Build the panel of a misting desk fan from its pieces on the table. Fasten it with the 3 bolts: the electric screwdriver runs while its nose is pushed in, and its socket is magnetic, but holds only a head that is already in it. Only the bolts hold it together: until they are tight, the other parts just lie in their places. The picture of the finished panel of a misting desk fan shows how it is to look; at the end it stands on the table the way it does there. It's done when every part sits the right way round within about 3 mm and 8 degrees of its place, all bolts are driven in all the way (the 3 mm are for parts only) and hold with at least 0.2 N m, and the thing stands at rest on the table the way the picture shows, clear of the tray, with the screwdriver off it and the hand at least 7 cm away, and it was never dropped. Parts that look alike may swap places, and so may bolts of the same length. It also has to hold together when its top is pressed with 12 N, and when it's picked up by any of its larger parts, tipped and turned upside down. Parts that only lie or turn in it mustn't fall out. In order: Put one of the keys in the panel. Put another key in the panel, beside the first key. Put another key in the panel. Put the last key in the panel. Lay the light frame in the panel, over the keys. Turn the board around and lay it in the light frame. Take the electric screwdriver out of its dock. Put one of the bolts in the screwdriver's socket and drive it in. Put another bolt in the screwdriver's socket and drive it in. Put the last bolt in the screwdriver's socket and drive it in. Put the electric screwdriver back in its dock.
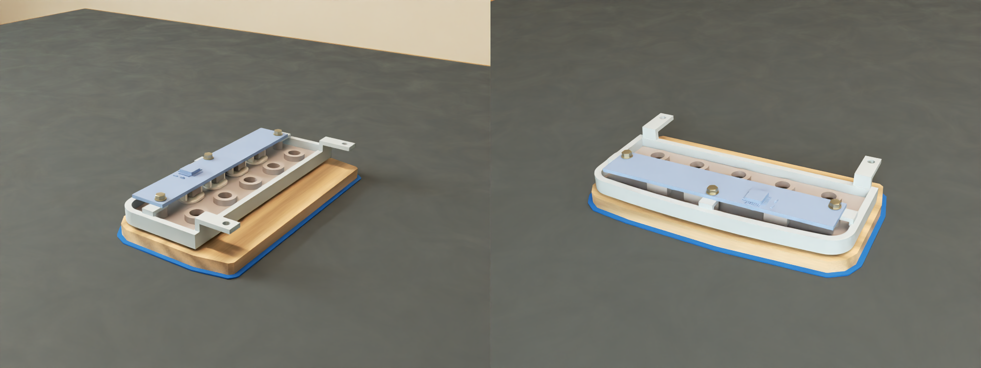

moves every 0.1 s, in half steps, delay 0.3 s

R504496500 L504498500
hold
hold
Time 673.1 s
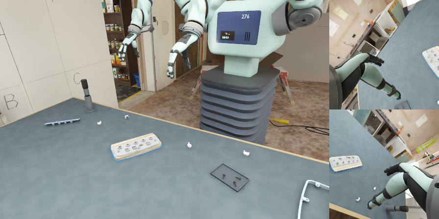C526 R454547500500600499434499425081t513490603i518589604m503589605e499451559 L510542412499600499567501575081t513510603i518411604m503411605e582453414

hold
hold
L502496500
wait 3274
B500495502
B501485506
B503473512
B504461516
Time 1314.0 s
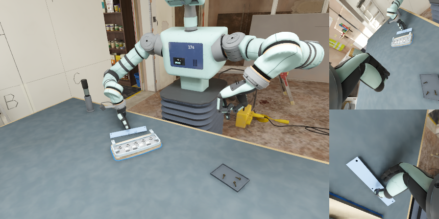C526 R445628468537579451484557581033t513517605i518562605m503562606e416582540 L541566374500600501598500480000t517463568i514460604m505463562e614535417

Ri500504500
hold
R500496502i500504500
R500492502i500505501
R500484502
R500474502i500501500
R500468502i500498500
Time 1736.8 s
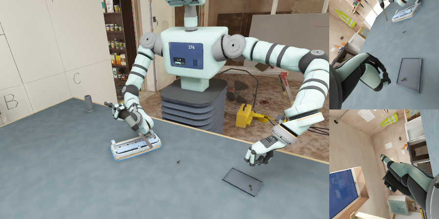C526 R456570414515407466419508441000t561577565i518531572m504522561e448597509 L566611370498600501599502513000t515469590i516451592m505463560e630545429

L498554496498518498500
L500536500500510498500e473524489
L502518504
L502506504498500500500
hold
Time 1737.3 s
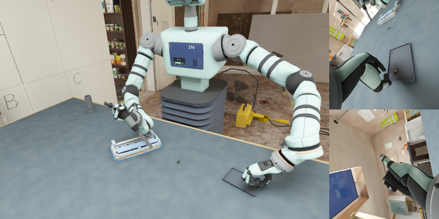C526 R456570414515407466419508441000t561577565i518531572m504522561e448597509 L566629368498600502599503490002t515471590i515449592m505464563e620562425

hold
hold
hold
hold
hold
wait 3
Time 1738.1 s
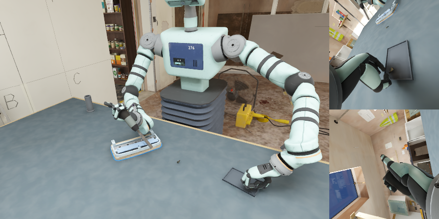C526 R456570414515407466419508441000t561577565i518531572m504522561e447597509 L566631368498600502599502490002t515471590i515449592m505464563e619563425

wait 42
L497498506
L497502510500498500500
L496508514500496500500
L494514513498496500500
L497514512
L499508506500498500500
hold
L500500504
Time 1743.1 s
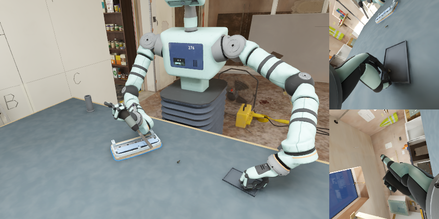C526 R456570414515407466419508441000t561577565i518531572m504522561e447597509 L565634370498600501600502492002t515471590i515449592m505463563e620564426

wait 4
Lt499501501i499500500
Lt500498500i500501500
Lt500496499i500504499m500500498
Lt501493497i501506497m500500497
hold
Lt501495498i501504498m500500497
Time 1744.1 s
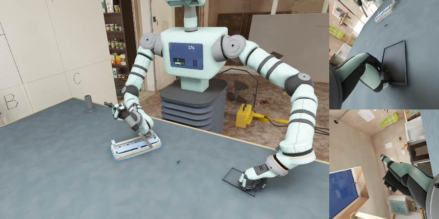C526 R456570414515407466419508441000t561577565i518531572m504522561e447597509 L565635371498600501600502493001t515471590i515450592m505464563e620565426

Lt500497499m500500497
Lt500497499
Lt500496499m500500497
hold
Li500504499m500500497
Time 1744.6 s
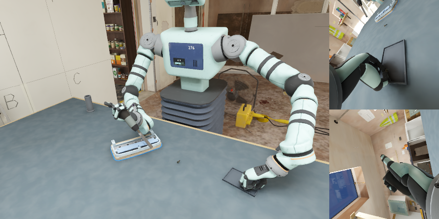C526 R456570414515407466419508441000t561577565i518531572m504522561e447597509 L565635370498600501600502493000t515466589i516454590m506463558e620565426

hold
Lm500499498
Lt501496499i501504498
Lm500499499
L500498502t501495498
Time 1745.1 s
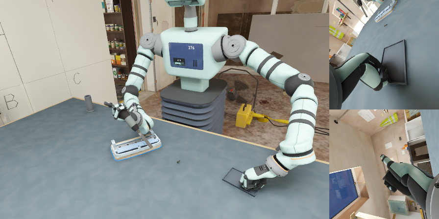C526 R456570414515407466419508441000t561577565i518531572m504522561e447597509 L565635371498600501600502493000t515466589i516454591m506463554e620565426

Li501505498
hold
hold
hold
hold
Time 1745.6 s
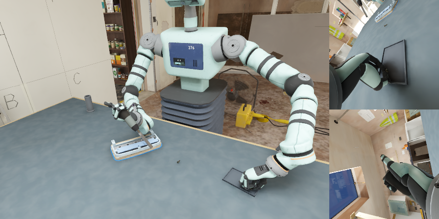C526 R456570414515407466419508441000t561577565i518531572m504522561e447597509 L565635370498600501600502493000t515466589i516454591m506462553e620565426

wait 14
L500496504
L500492504
L498488504502498500500i500505497
L493484507506496503500
L491480509510494505500t501496498
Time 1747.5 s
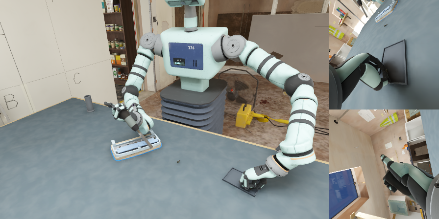C526 R456570414515407466419508441000t561577565i518531572m504522561e447597509 L565635371498600501600502493000t515466589i516455591m506462553e620565426

L489478511511490507500i501504497
L483478512515488510500
L480476514521486512500
L478474514525484513500
L474474515525482513500
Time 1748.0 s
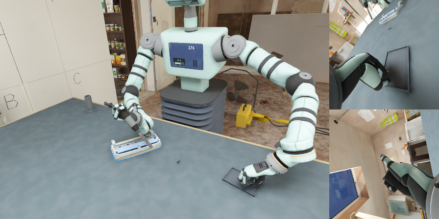C526 R456570414515407466419508441000t561577565i518531572m504522561e447597509 L563631372494600508600506498000t515466589i516455591m506462553e621563426

L474476515525482513500e491518505
L476474515527482513500
L476474515527482513500e491524507
L474476515527484513500
L474478515529484513500e491528507
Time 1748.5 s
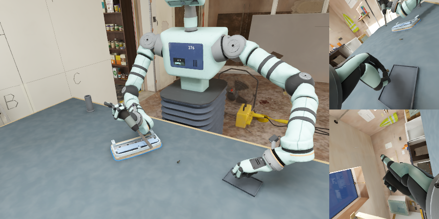C526 R456570414515407466419508441000t561577565i518531572m504522561e448597509 L556625376480594528597516516000t515466589i516455591m506462553e620565426

L474480513529484513500
L474482513527484513500e489528509
L476482514527484511500e489530511
L478486514529484511500e487530511
L476490514529484511500e485532510
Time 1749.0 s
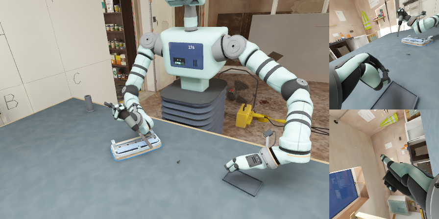C526 R456570414515407465419508441000t561577565i518531572m504522561e448597509 L549620380464580547591519537000t516466589i516455591m506462553e619570428

L476494514529484511500e483532510
L477496512529486509500e483534512
L476498514529486509500
L474500513529486509500e480532514
L472498513529486509500e476536517
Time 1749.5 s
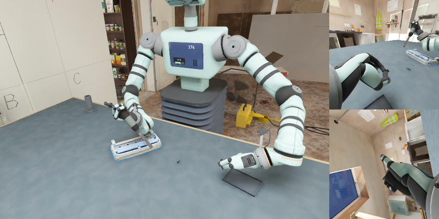C526 R456570414515407466419508441000t561577565i518531572m504522561e448596509 L542617383448561560582515555000t516466589i516455591m506462553e616578432

L472500513531486509500
L472502513531486509500e476532515
L469500511529486507500e472536519
L463500510528486505500
L460502512524486505500
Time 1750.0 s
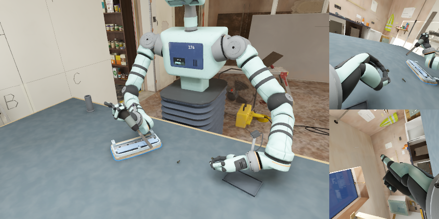C526 R456570414515407466419508441000t561577565i518531572m504522561e448597509 L534617386436537567573503568000t516466589i516455591m506462553e612587436

L457502509518486502500
L453504505510486497500
L453506503501486494500
L456506501493488491500
L458504499485492488500
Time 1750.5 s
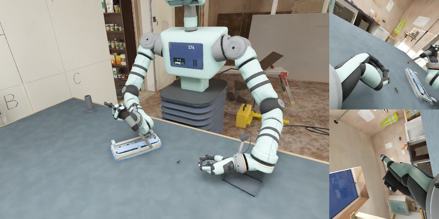C526 R456570414515407466419508441000t561577565i518531572m504522561e448597509 L524617388426518564563489576000t516466589i516455591m506462553e607594440

L464502498477494487500
L472500497475494487500
L480500498479496488500
L486498498481498492500
L490496499485498494500
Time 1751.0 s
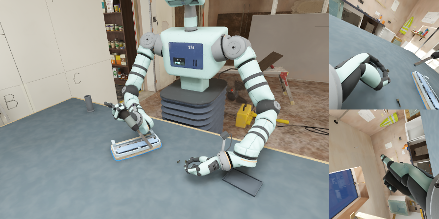C526 R456570414515407466419508441000t561577565i518531572m504522561e448597509 L512620388422530555555491583000t516466589i516455591m506462553e603595440

L492496501490498495500
L496500502
L498500502498500500500t500496498
L500498502
hold
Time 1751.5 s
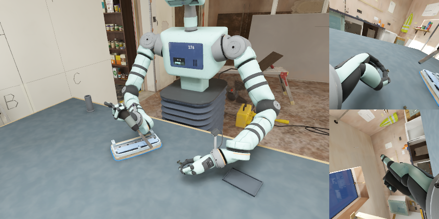C526 R456570414515407466419508441000t561577565i518531572m504522561e448597509 L508621386423543547552500585000t516466589i516455591m506462553e603594439

hold
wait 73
L498496504
L495496506
L489494507498500498500
L481490512498500496500
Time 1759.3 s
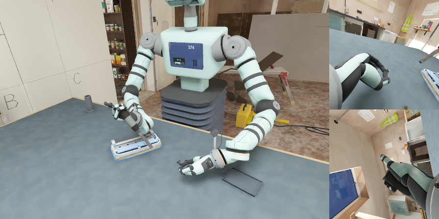C526 R456570414515407466419508441000t561577565i518531572m504522561e448597509 L508622386423544547552501585000t515466589i516455591m506462553e603595439

L472488517498502496500
L463486522496502496500
L457486527495500493500
L452486531495500493500
L452486531495502493500
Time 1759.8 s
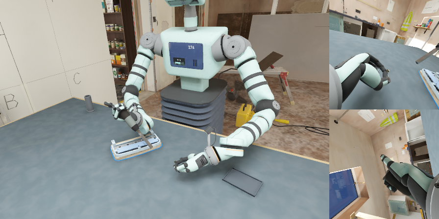C526 R456570414515407466419508441000t561577565i518531572m504522561e448597509 L503621389425546547553500585000t515466589i516455591m506462553e602594438

L455486529495502493500
L459488526497502494500
L468488521496500496500
L476490515496500496500
L485490512
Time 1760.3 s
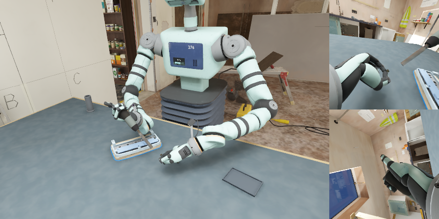C526 R456570414515407466419508441000t561577565i518531572m504522561e448597509 L490618396428553545554501584000t515466589i516455591m506462553e598592434

L491492509
hold
hold
hold
hold
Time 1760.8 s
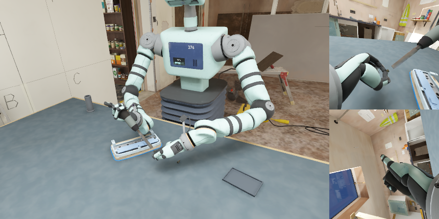C526 R456570414515407466419508441000t561577565i518531572m504522561e448597509 L485617399430556544554501584000t515466589i516455591m506462553e594592433

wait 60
L498494504500498500500
L495492506502498502500
L495488510502498502500
L495486510502498500500
L493488507504502498500
L493492505
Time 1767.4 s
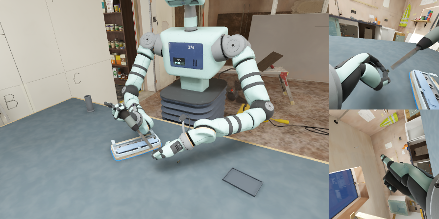C526 R456570414515407466419508441000t561577565i518531572m504522561e448597509 L485616399429555544553501585000t515466589i516455591m506462553e594592433

L495492506500500500500
L497492506496496502500
L497492506493492505500i501504498
L497494506493492505500
L500494504494494503500
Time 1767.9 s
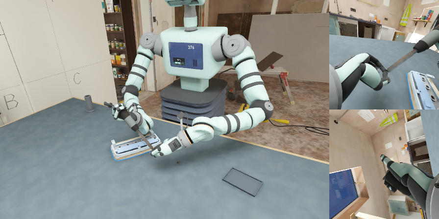C526 R456570414515407466419508441000t561577565i518531572m504522561e448597509 L483614400429554545553499585000t515466589i516455591m506462553e593592432

hold
hold
Lt501495498
hold
L500496504
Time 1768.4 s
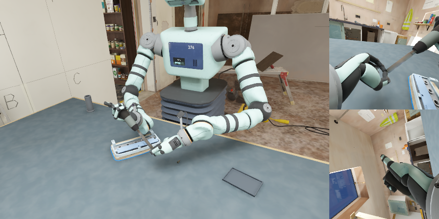C526 R456570414515407466419508441000t561577565i518531572m504522561e448597509 L483614400425554539548505587000t515466590i516455591m506462553e593595436

hold
Lt501495497i500505497
L500498502t501496498i500504498
L502500500i500503498
L506502499502502498500t501497499
L510508497504504496500i501503499
L511508495504504498500m500500501
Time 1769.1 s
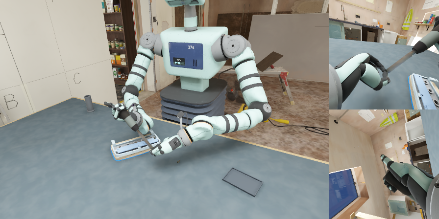C526 R456570414516407466419508441000t561577565i518531572m504522561e448597509 L483614401425554539548505587000t515465590i516455591m506462553e593595436

L508506497502504498500t500497498i500502499
hold
L502498502i500502499
Lm500501501
hold
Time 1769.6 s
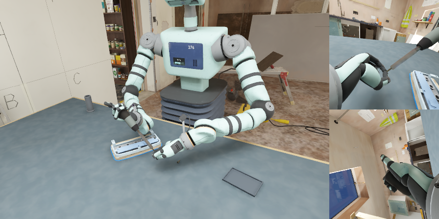C526 R456570414515407466419508441000t561577565i518531572m504522561e448597509 L485616399428554543551501586000t516465590i516455591m506462554e594593434

hold
Lm500500501
hold
hold
hold
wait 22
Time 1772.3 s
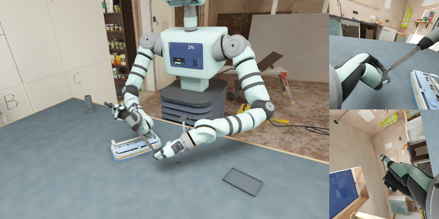C526 R456570414515407466419508441000t561577565i518531572m504522561e448597509 L485617399428554543551501586000t515465589i516455591m506463555e595593434

hold
hold
hold
hold
hold
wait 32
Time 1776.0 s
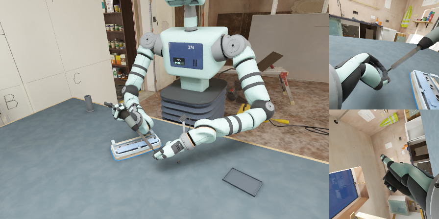C526 R456570414515407466419508441000t561577565i518531572m504522561e448597509 L485617399428554543551501586000t515465589i516455591m506463555e595593434

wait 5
L502498502
L504500500
L513502495
L525506489t499500500i500500499m500500502
R500494504 L538506484t499504501i499497501m500500504
R498492504 L545504479t499508501i499493501
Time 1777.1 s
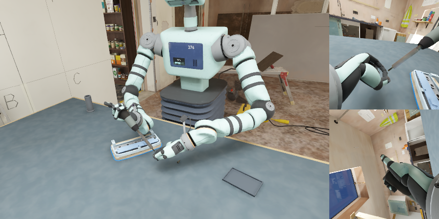C526 R456570414515407466419508441000t561577565i518531572m504522561e448597509 L486617399428554543551501586000t515465589i516455591m506463555e595593434

R493490505500502500500 L543504477t500506501i500496501
R491488507504504502500 L532500483t500506500i499495500m500500502
R489488507509506507500 L521498492t500504500m500500503
R485490506515512510500
R485494504519516512500 Li500499500
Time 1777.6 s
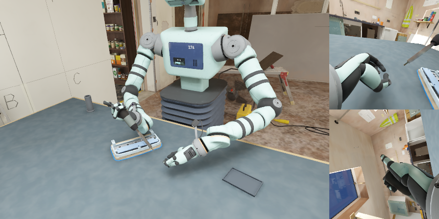C526 R455569414515408465419508442000t561577565i518531572m504522561e447597509 L496619393428554543551501586002t515471590i515450592m506463559e601590433

R488498503521518514500 L500496502
R488498501522520517500
R488498501522520517500
R488498501521520514500
R488498503521522514500
